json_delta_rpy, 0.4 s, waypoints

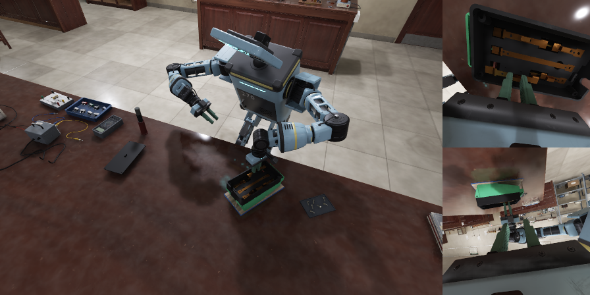R 428 -68 243, 0 92 -39, -100 0 0, 30. L 493 251 130, -2 1 -100, 95 -32 -3, 17. Base. Camera 1165 532 1009, -56 -41 -72, -61 79 1

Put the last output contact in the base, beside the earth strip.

{"right": {"position": {"x": 0.0, "y": 0.0, "z": 0.1}}, "left": {"position": {"x": 0.3, "y": -0.1, "z": -3.6}, "rotation": {"roll": 0.0, "pitch": -0.1, "yaw": -0.1}, "grip": 0.00}}
